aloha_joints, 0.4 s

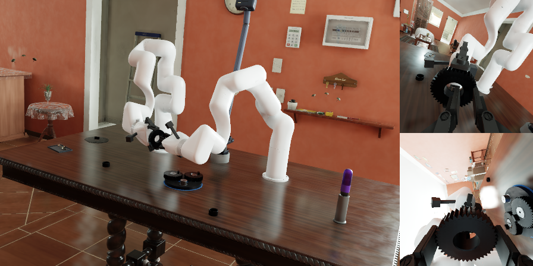R joints -9 3 6 161 111 84 -64, 422 -131 175, 43 90 0, -17 8 -98, 83. L joints 51 39 -35 112 99 110 61, 426 -77 184, -44 -90 0, -81 40 43, 22. Camera 1950 877 649, -86 -45 -23, -48 88 9
[0.888, 0.685, -0.617, 1.950, 1.724, 1.912, 1.057, 0.24, -0.166, 0.060, 0.104, 2.803, 1.932, 1.460, -1.121, 0.94]

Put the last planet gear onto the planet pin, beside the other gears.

[0.895, 0.682, -0.608, 1.954, 1.735, 1.899, 1.059, 0.24, -0.166, 0.057, 0.104, 2.803, 1.932, 1.461, -1.119, 0.83]
